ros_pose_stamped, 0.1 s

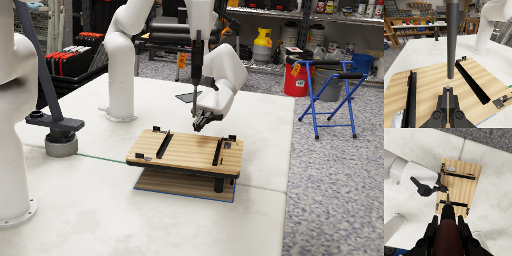R 423 22 356, 1 1 -100, 26 -97 -1, 34. L 435 52 147, -24 -90 -36, -97 26 0, 2. Camera 670 -1010 610, -22 89 -40, 96 26 5
right_pose: {position: {x: 0.4226, y: 0.0224, z: 0.3562}, orientation: {x: -0.991, y: -0.130, z: -0.006, w: 0.004}}
right_gripper: {position: 0.0340}
left_pose: {position: {x: 0.4348, y: 0.0516, z: 0.1468}, orientation: {x: 0.500, y: -0.654, z: 0.346, w: 0.449}}
left_gripper: {position: 0.0017}

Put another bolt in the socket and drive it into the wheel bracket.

right_pose: {position: {x: 0.4228, y: 0.0223, z: 0.3571}, orientation: {x: -0.991, y: -0.130, z: -0.006, w: 0.004}}
right_gripper: {position: 0.0000}
left_pose: {position: {x: 0.4338, y: 0.0512, z: 0.1498}, orientation: {x: 0.500, y: -0.654, z: 0.346, w: 0.449}}
left_gripper: {position: 0.0000}
